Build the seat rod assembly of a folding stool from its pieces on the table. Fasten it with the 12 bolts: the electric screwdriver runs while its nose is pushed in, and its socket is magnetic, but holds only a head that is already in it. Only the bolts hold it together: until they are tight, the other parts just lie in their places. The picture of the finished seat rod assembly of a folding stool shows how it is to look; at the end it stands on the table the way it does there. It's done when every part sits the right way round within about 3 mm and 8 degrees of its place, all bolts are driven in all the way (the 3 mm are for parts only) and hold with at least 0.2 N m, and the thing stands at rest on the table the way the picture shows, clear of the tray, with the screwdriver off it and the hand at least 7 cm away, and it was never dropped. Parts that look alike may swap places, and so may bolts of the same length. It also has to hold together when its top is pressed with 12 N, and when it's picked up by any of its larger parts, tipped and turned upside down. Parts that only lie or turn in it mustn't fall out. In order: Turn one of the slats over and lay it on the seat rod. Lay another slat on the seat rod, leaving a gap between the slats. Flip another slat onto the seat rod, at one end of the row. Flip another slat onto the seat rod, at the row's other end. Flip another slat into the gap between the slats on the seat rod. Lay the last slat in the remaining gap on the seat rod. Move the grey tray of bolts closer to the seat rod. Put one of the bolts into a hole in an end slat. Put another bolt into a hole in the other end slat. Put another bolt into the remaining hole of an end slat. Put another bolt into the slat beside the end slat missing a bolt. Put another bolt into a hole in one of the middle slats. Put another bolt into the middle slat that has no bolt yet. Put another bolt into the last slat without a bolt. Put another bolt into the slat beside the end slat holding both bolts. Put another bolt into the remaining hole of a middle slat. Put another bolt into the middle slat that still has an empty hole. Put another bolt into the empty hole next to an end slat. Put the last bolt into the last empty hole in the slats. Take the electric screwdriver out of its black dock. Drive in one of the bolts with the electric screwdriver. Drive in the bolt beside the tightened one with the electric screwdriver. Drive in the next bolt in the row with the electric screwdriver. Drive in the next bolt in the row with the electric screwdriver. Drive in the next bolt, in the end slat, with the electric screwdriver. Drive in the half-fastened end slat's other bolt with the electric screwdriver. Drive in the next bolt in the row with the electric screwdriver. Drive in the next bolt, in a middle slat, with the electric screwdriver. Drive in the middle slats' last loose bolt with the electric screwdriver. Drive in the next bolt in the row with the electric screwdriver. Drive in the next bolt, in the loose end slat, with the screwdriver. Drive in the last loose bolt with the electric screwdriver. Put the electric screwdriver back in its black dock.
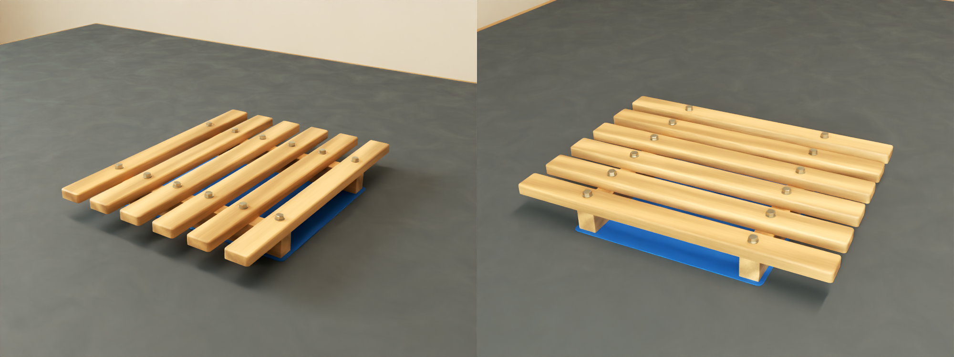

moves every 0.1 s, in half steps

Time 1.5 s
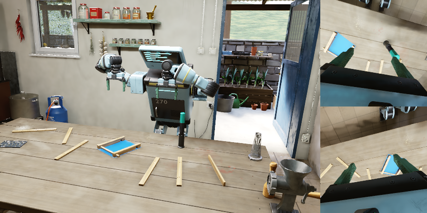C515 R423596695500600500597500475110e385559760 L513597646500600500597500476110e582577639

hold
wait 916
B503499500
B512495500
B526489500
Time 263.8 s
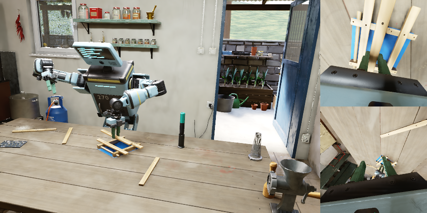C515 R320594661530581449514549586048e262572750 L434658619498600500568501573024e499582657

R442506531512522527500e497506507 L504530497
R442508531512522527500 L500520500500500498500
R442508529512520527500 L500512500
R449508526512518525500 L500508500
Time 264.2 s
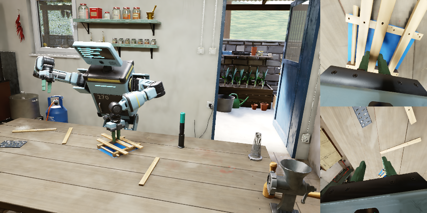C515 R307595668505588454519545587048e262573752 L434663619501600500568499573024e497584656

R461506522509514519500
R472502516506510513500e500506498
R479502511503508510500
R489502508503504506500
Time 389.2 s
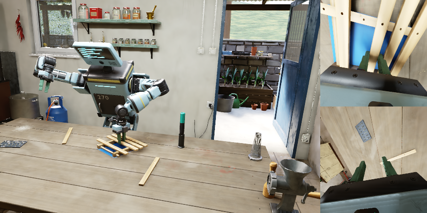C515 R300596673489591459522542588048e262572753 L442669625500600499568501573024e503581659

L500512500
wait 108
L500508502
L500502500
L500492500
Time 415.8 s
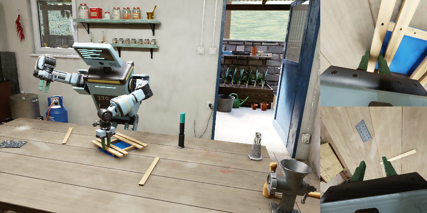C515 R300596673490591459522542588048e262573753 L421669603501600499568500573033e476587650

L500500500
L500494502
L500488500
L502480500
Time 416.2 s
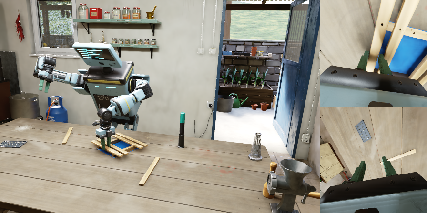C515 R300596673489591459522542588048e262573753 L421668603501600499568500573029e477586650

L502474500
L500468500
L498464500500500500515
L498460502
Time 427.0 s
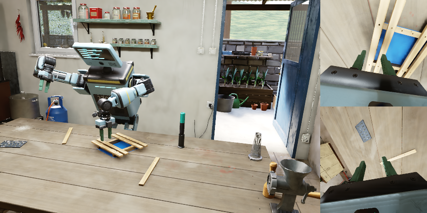C515 R300596673490591459522542588048e262573753 L421654603501600499568500573044e479579651

R500490502
R500484502e501502492
R502480500
R502480498500498500500
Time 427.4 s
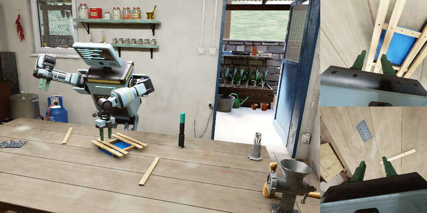C515 R300593673490591459522542588048e262573751 L421653603501600499568500573044e479579651

R504478499500494502496
R510486499502488502500
R516500496505484503500
R519516495505478505500
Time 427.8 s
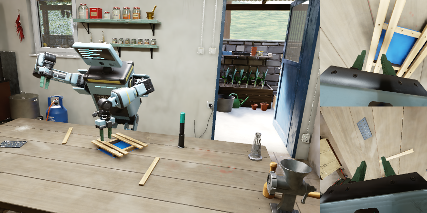C515 R303590673491591460514541590044e263572749 L421654603501600499568500573044e479579651

R521526495505472505500
R524536496507468505500
R526540496507466505500
R527542494507466505500
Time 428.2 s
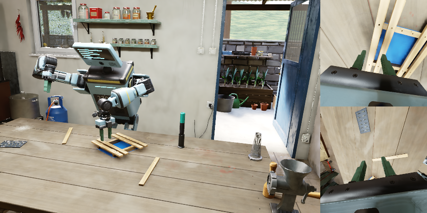C515 R308598672497593463490537592044e262574747 L421654603501600499568500573044e479579651

R527542494507466505500
R528544496507466505500
R526544496507466507500
R524542496505466507500
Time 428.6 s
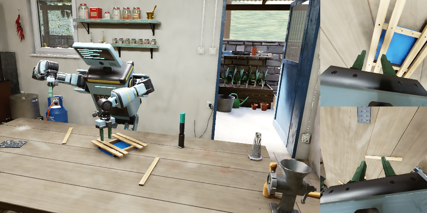C515 R314607671501595468465531588044e263576743 L421654603501600499568500573044e479579651

R524542498505466505500
R524542498507466505500
R524542496507466505500e505504481
R523544494507466505500 Le496496501
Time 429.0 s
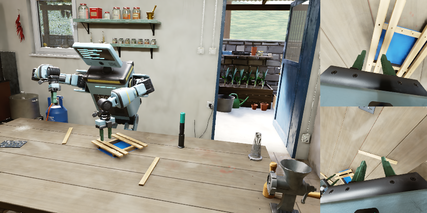C515 R319617670505596473441524577044e264578739 L421654603501600499568500573044e479579651

R524544496507466507500e506508475
R524540498505466507500 Le498498500
R526538496505466505500e508502474
R524548500509466505500
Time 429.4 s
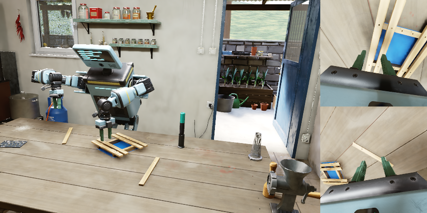C515 R324627669506598480422517560044e265581733 L422654604501600500568500573044e478578651

R523540494505466505500
R522550497507466507500
R520544497507466507500
R522542497507466505500
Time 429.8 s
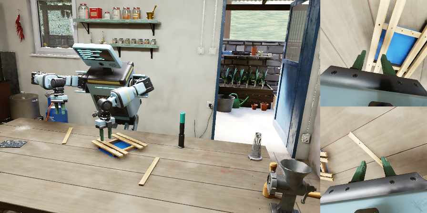C515 R329636669506599487408510538044e268583726 L421654603501600499568500573044e478578651

R521542495505466505500
R522542497505466505500
R522544497507466505500
R521544495507466507500e521508466
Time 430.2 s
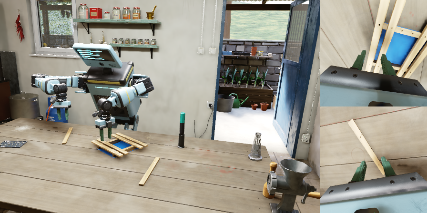C515 R334646668504600493401505512044e271587719 L421653603501600499568500573044e478578651

R520544497505468507500 Le502508498
R518542497505472505500e518512473
R514540500505476503500 L502506502502500500500
R511526494503480504500
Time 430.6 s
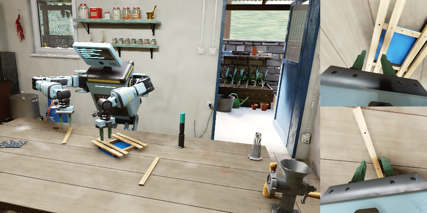C515 R338655667501600498401501490044e276589713 L421653603500600499568501573044e478577651

R508526501505486503500
R504514499500492502500
R500510500
R500506500
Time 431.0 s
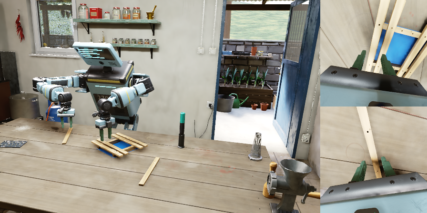C515 R339659667499600499402499483044e277591710 L421654603501600500568500573044e478578651

hold
hold
hold
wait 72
R500502498500500500492
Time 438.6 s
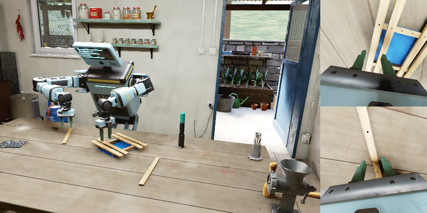C515 R339660667499600499401499483044e277591710 L421654603501600499568500573044e478578651

R501508494
R502516490
R503524481
R504530475
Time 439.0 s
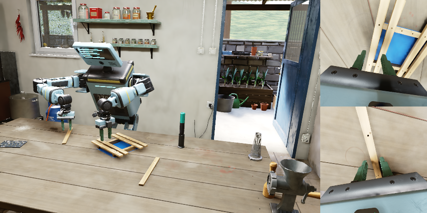C515 R340664663499600499401499483036e279593709 L421653603501600499568500573044e478578651

R504534473500500498500
R504534475
R503534481500500500500
R502528488
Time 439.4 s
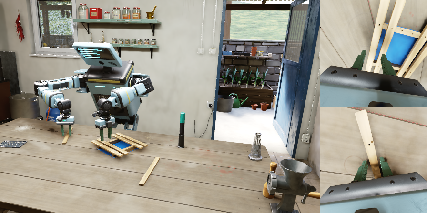C515 R341671659500600500401500483036e282597706 L421654603501600499568500573044e478578651

R501524494
R500518498
R500512500
R500506500
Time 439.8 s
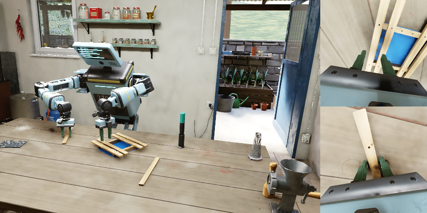C515 R341675658500600500401500483036e283600705 L421653603501600499568500573044e478578651

hold
hold
R500500500500500500464
hold
hold
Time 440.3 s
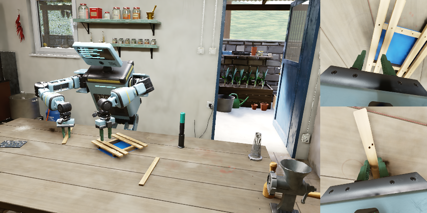C515 R341675658500600500401500483024e283600705 L421654603501600499568500573044e478578651

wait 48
L500498500
R500496500 L499492504499500504500
R500490500e498488498 L497482509498500510508
R500482502 L500468512496500515500
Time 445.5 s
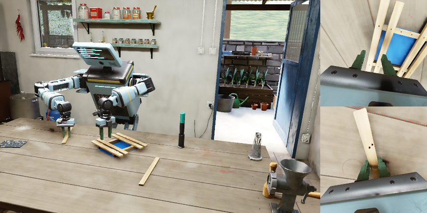C515 R341674658500600499401500483024e283599705 L421652604497600498568503573052e481577652

R502474502 L499456518497500521500
R506466497501500496500 L493440523496500527500
R510462497505502493500 L494436529495500531500
R515458494508502489500 L495430533493502535500
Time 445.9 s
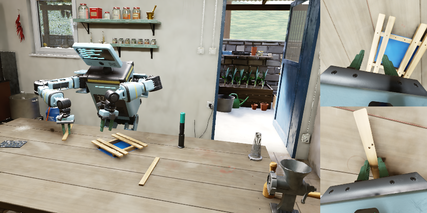C515 R342667658503600501401503484024e282596705 L420639609478597495566519573052e494574657

R523456493510504482500 L497428535493502537500
R529456492511506478500 L497426535493500537500e571496540
R533458489514506474500 L495424537493500537500
R536456486516506471500 L494426539493502535500
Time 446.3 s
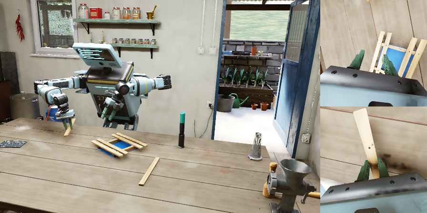C515 R348657656519598509403520488024e283595704 L419623617451587489558542570052e511574665

R540456484516506469500 L496428539493502535500
R542456484516508469500 L498426541495500537500
R542454486518508469500e514504488 L498424543495500537500
R540452486518506469500 L496424541493502535500
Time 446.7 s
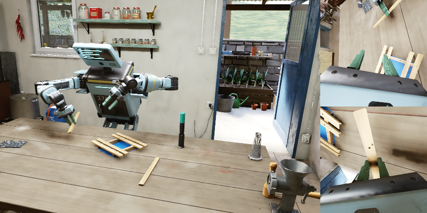C515 R357647652542589520410543498024e286596701 L418606626429569485544559568052e523577675

R540456486516506469500 L496426539493502535500
R540458484516508469500 L497430537493500535500
R542456482516508469500 L497432535493500533500
R542456482516508469500 L494442529496502529500e520506525
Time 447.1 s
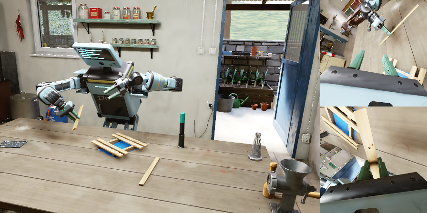C515 R366637649562573527422563509024e290599698 L418590635414547482527573563052e530580682

R542456482517508467500 L491456524497502523500
R540456482518508469500 L488472516496500517500
R540456482516506469500 L487484508498500510500
R542454482516508469500 L490496501
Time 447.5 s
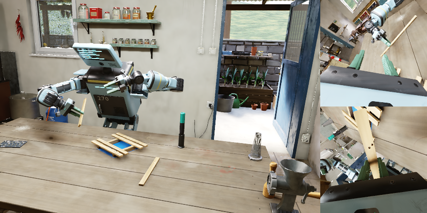C515 R375627645579553531440577521024e295604695 L415583638408535482517577562052e532581685

R540454484518508469500 L494500499
R540454482516508469500
R539454480515508467500
R539452480515508467500 L500502500
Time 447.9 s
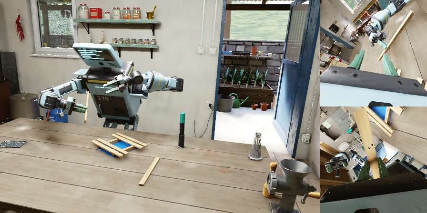C515 R384617641591528531462586535024e301609692 L415583638408535482517577562052e532581684

R539456480518506469500e531516489
R541456480518506469500
R541456480516508469500
R539456478516508469500
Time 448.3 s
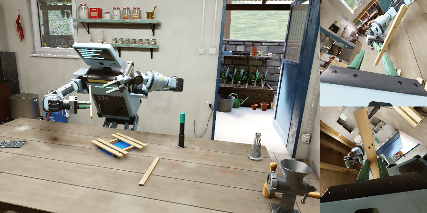C515 R393607636596502528484587547024e308613690 L415583638408535482517577562052e532580684

R537454478516508469500
R535458479516508471500
R533464479516506473500
R528468482513506476500
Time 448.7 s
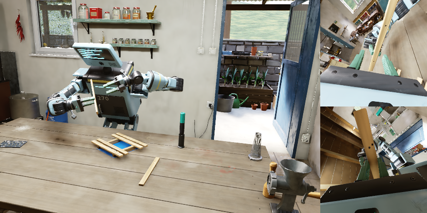C515 R401597631595478522506581558024e316618688 L415583638408535482517577562052e532580684

R522476487510506482500
R515482492506504487500
R507490495503502491500
R504496497
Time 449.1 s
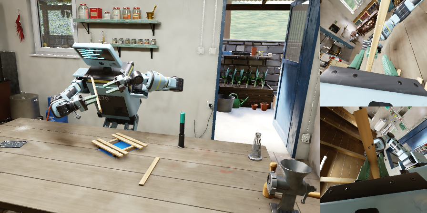C515 R405593629592466518516577561024e320621688 L415583638408535482517577562052e532580684

hold
hold
hold
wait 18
L498500500500500500484
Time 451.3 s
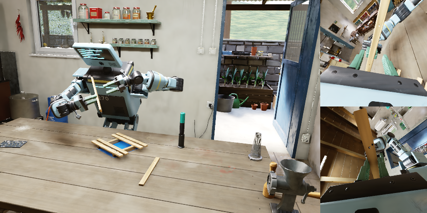C515 R405593629592466518516577561024e320621687 L415583638408535482517577562052e532580684

L494504499
L483508496500500502500
L471514494
L460516492498500502500
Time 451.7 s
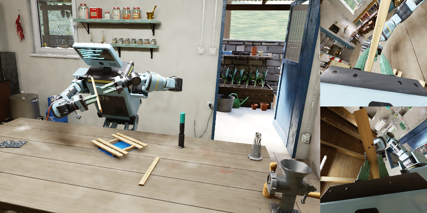C515 R405593629592466518516577561024e320621687 L410585637408534482516577562036e530580682

L458516492
L460514492498498502500
L469510493
L477508495
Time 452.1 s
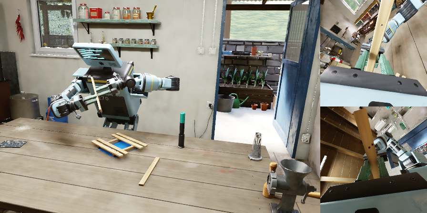C515 R405593629592466518516577561024e320621687 L402588636407533481515578561036e524578676

L485506496
L491504497
hold
hold
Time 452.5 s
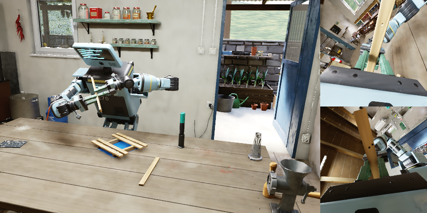C515 R405593629592466518516577561024e320621687 L400589635407532481515578561036e522577674

L500500500500500500464
hold
hold
hold
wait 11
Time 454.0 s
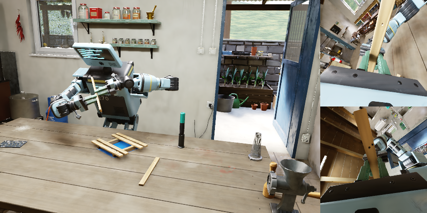C515 R405593629592466518516577561024e320621687 L400589635407533481515578561024e522577674

R500500500500500500524
hold
hold
hold
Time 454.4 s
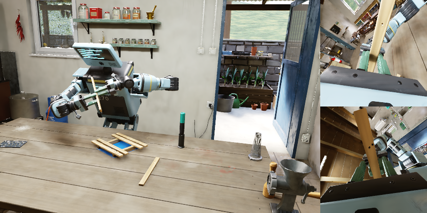C515 R405593629592466518516577561048e320621687 L400589635407533481515578561024e522577674

R498500500
R494502499
R490504498
R481506497
